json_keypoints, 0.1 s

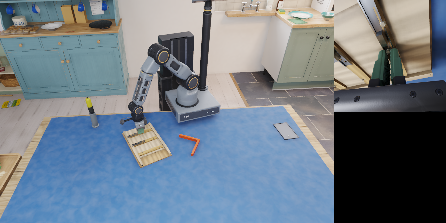R 177 -356 40, 0 6 -100, -100 1 0, 6. Base. Camera 1340 -518 1085, -76 22 -61, 30 95 -3
{"arm": {"points": [177.8, -363.7, 159.3, 190.4, -356.3, 39.5, 164.3, -356.0, 39.6]}, "base": [0.0, 0.0, 0.000]}

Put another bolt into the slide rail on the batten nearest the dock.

{"arm": {"points": [177.6, -351.0, 157.0, 187.5, -352.9, 37.0, 167.2, -352.6, 37.0]}}
